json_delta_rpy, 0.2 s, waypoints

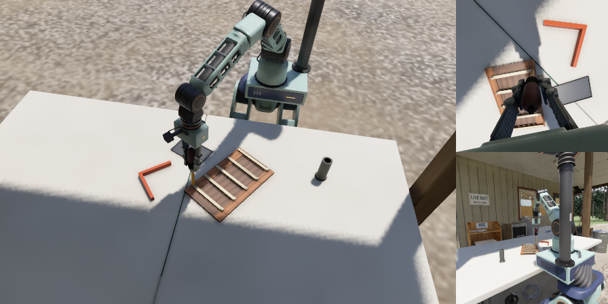R 583 -237 151, 3 -1 -100, -50 -87 0, 30. Base. Camera 1290 -49 1035, -66 -6 -75, -15 99 5

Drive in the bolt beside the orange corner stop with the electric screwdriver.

{"arm": {"position": {"x": -0.1, "y": 0.0, "z": -4.6}, "rotation": {"roll": 0.1, "pitch": 0.2, "yaw": 0.0}, "grip": 0.01}, "base": {"forward": 0.0, "left": -0.1, "turn_left": 0.0}}
